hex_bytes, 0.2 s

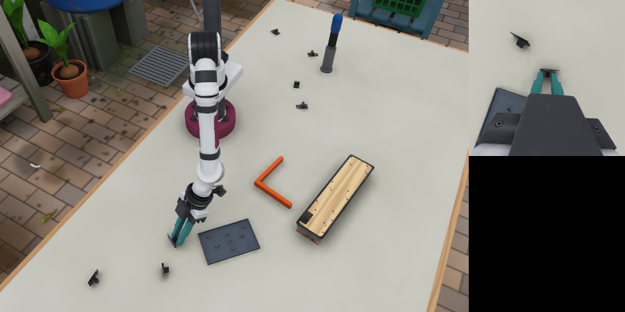R -146 986 519, -39 88 -26, -55 0 83, 16. Camera 1764, 0 78 63, 100 -1 0

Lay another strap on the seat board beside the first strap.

800800800800800800D64
